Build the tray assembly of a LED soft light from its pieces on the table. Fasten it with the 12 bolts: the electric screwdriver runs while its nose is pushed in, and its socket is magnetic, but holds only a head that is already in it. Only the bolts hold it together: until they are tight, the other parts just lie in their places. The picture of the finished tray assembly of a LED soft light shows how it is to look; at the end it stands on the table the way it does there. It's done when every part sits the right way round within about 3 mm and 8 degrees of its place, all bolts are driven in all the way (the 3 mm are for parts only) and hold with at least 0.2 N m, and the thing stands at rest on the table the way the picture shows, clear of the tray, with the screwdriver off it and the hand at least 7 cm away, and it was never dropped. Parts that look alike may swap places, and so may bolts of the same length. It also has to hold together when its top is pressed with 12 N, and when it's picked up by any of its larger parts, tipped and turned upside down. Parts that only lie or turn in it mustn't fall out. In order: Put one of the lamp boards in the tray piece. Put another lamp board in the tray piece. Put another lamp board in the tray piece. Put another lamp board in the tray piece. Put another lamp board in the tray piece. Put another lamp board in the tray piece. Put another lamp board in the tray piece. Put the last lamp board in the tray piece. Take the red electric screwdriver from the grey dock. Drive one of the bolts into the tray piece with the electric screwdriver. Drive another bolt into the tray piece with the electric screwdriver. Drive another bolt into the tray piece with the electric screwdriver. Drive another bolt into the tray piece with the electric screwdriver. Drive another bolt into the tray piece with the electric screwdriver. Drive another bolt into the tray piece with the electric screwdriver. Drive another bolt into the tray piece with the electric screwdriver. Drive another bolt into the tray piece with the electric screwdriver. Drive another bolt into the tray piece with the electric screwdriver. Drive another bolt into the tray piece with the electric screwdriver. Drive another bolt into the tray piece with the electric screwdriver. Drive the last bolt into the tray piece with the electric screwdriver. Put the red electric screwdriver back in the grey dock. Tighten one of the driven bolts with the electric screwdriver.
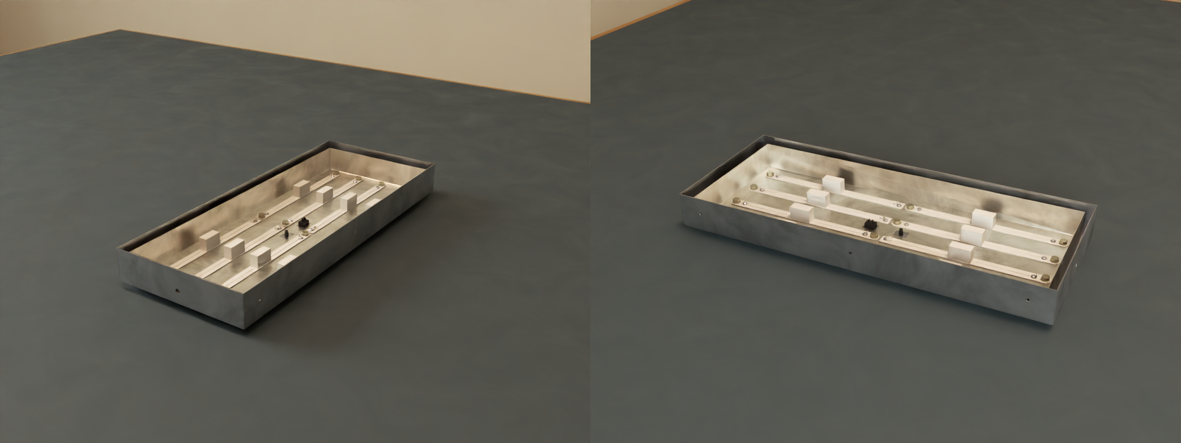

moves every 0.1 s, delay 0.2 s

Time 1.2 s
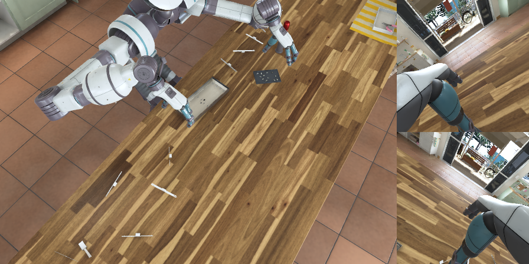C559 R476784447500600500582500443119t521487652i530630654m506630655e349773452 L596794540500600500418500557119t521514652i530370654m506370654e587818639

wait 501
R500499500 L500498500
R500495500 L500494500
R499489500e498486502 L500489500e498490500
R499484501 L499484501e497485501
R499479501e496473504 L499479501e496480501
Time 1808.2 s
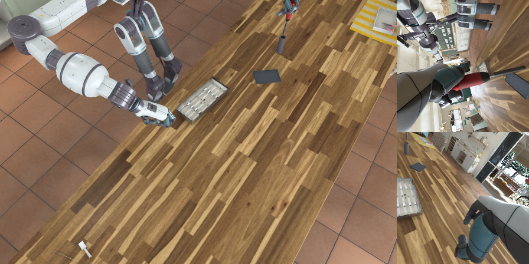C559 R457798441500600500600500492017t525532633i526585635m509555593e334720493 L625791607496540408600507499000t586383598i531459584m507457570e576724719

hold
hold
hold
hold
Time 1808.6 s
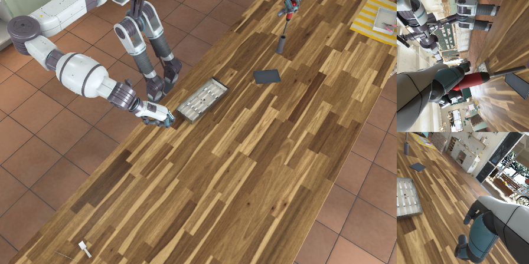C559 R456798440500600500600500492017t525532633i526585635m509555593e333720493 L625791607496540409600507499000t586383598i531459584m507457570e576724719

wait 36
L500500500
L500502499
L500505499
L500508500
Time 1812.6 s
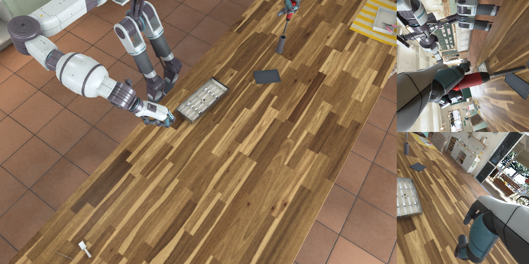C559 R456798440500600500600500492017t525532633i526585635m509555593e334720493 L625791607496540409600507499000t586383598i531459584m507457570e576724719

L500513500
L500518500
L500522500
L501524500
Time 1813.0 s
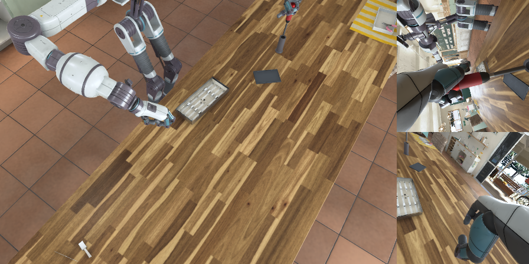C559 R456798440500600500600500492017t525532633i526585635m509555593e334720493 L625795607496540409600507499000t586383598i531459584m507457570e577725718

L500525499e503509491
L500527500501499499500
L500528501
L500529501
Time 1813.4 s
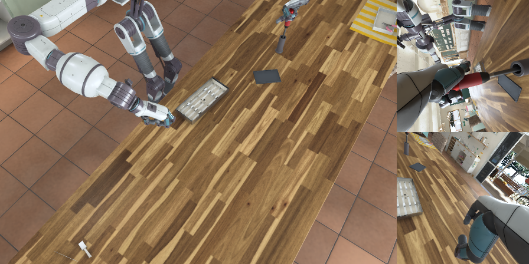C559 R456798441500600500600500492017t525532633i526585635m509555593e334720493 L626805607496540409600507498000t586383598i531459584m507457570e578730714

L499527501
L499523501e502510490
L500516501501500500500
L499510500
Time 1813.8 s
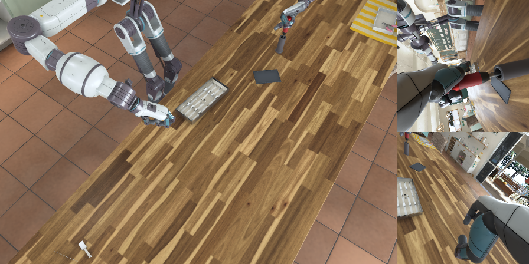C559 R456797441500600500600500492017t525532633i526585635m509555593e333720493 L625817607496540409600506499000t586383598i531459584m507457570e578736711

L499507501
L500501501
hold
hold
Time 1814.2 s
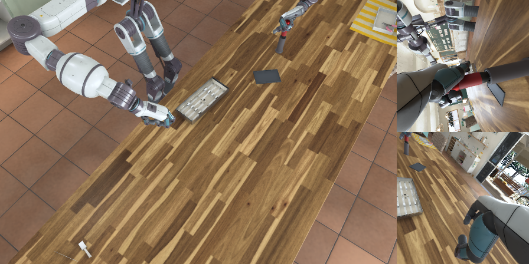C559 R456798440500600500600500492017t525532633i526585635m509555593e334720493 L625823607496540409600506499000t586383598i531459584m507457570e579739709

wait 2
L500501499
L500502499
L500504500
L500504500
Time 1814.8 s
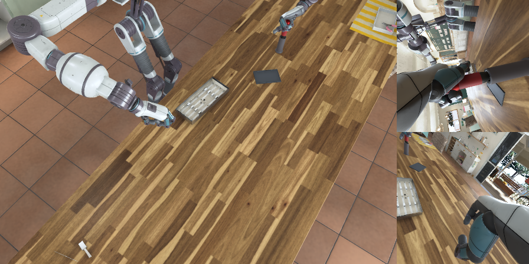C559 R456798440500600500600500492017t525532633i526585635m509555593e334720493 L625823607496541409600506499000t586383598i531459584m507457570e579739709

L500504500
L500502500
L500501500500500500500
L500499500
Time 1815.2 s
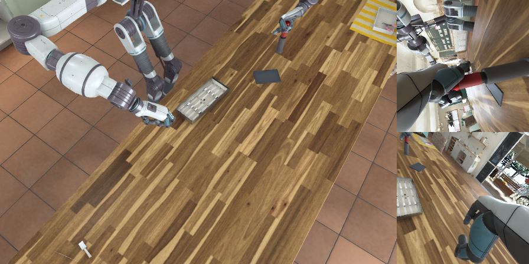C559 R456798440500600500600500492017t525532633i526585635m509555593e334720493 L625825607496541409600506499000t586383598i531459584m507457570e579740708

hold
hold
hold
hold
hold
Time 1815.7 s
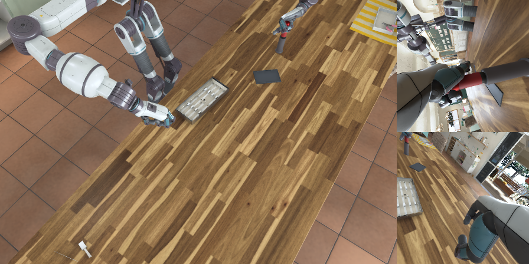C559 R456798441500600500600500492017t525532633i526585635m509555593e334720493 L625825607496540409600506499000t586383598i531459584m507457570e579740708

L500500500i500500492m500498494
Li500498503m500498506
Li500481528m500488537
L499500501500501500500i501453543m500459561
L496500503i502448537m500438557
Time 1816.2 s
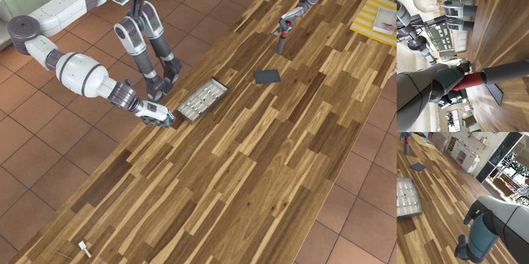C559 R456797441500600500600500492017t525532633i526585635m509555593e334720493 L626825607496540409600506499000t586383598i531458586m507458573e579740708

L493500508500500500500i502455518m500450531
L491498512i501480505m500475509
L487498517i500492501m500491501
L484496519
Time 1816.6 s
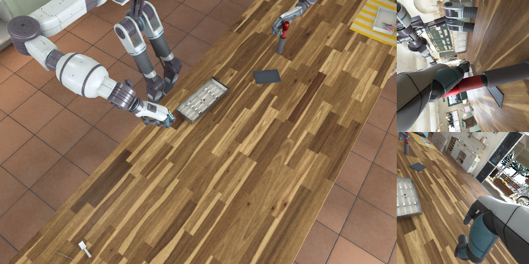C559 R456798440500600500600500492017t525532633i526585635m509555593e333720493 L624825609496540409600506498000t583382598i533403629m507400637e578740709

L482495522
L481492524
L479490526e488488532
L478488527
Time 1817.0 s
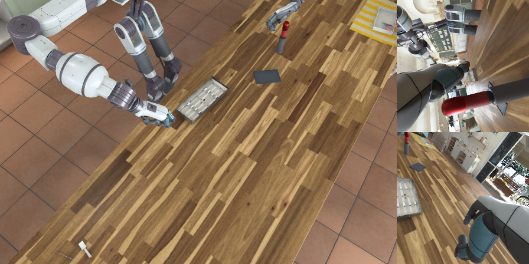C559 R456798440500600500600500492017t525532633i526585635m509555593e334720493 L617823617496540409600506499000t583382598i533399630m507395637e575737720

L479490525
L482491521
L486493515
L491495510
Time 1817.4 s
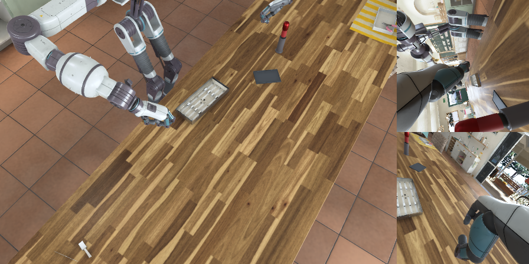C559 R456797441501600500600499492017t525532633i526585635m509555593e334720493 L608819628497540409600506499000t583382598i533399630m507395637e569733735

L496498506
L499499502
hold
hold
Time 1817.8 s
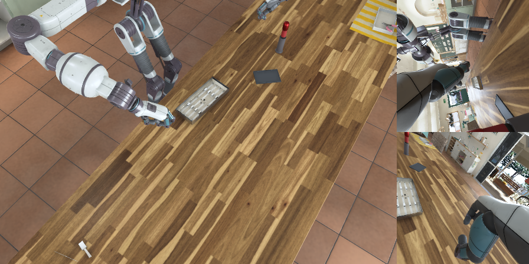C559 R456798440500600500600500492017t525532633i526585635m509555593e333720493 L605817632496540409600506499000t583382598i533399630m507395637e565732741

hold
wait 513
L502501498500498500500
L505501494500495499500
L507502491500486499500e493497511
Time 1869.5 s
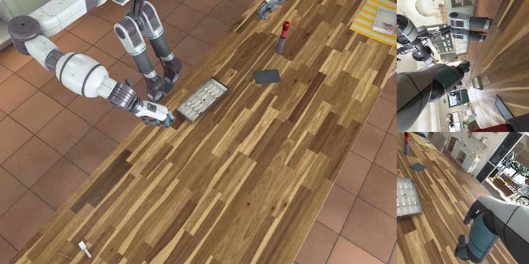C559 R456798440500600500600500492017t525532633i526585635m509555593e334720493 L605817632496540409600506498000t583382598i533399630m507395637e565732741

L507502489500476498500
L506503490501470497500
L505502490501468497500
L506502490501468497500
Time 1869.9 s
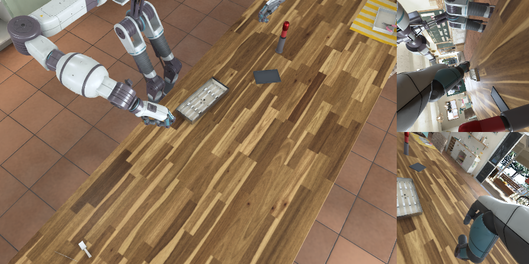C559 R457798440500600500600500492017t525532633i526585635m509555593e333719493 L608818628514541410598505517000t583382598i533399630m507395637e562731745

L506503490501468498500
L505504491501474498500
L503503494501481499500
L503502496501486499500
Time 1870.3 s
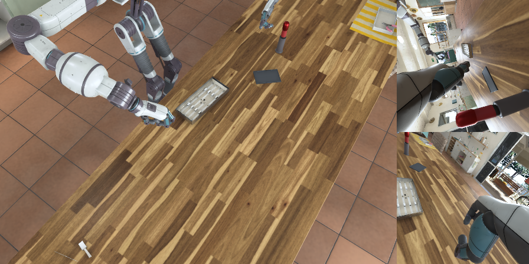C559 R456797441501600500600499492017t525532633i526585635m509555593e333719493 L613819624553541426581501559000t583382598i533399630m507395637e554732756

L503502496501487499500
L503502495501488499500
L503503495501490499500e499510500
L504505494501492499500
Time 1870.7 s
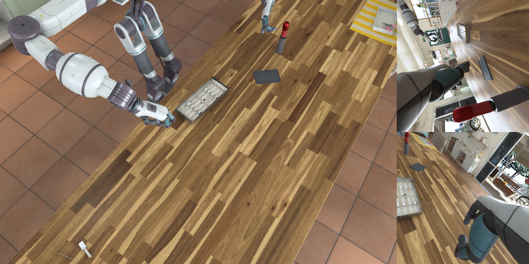C559 R456797440500600500600500492017t525532633i526585635m509555593e334720493 L615820622570541442565498576000t583382598i533399630m507395637e552735758

L505506493500494500500
L505506494500495500500e499516497
L505506496500496500500
L504505496
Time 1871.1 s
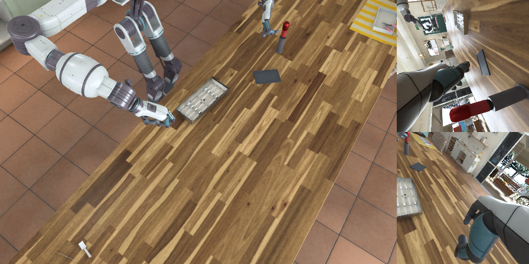C559 R456798440500600500600500492017t525532633i526585635m509555593e333720493 L616822620576542451555497583000t583382598i533399630m507395637e551740758

L502506497
L502501498500500499500
hold
hold
